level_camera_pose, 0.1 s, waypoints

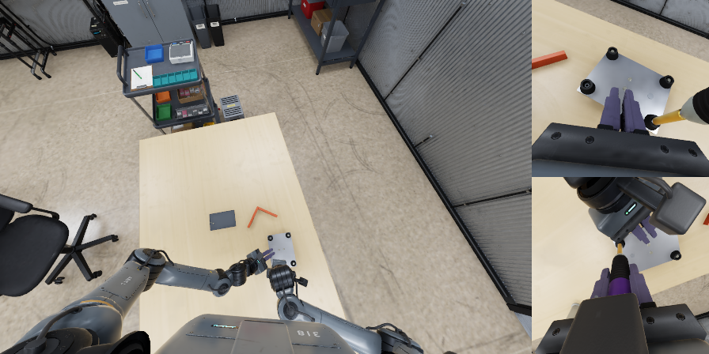R 48 848 -98, -1 100 -1, 7 1 100, 29. L 24 958 -32, 67 64 37, 49 0 -87, 9. Base. Camera 1056, 0 93 36, 100 0 0
R512712226499600499507501600029 L506740242567564537549500413009 B500500500

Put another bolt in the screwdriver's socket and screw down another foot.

R512713225500600499508501600000 L506739242567564537549500413009
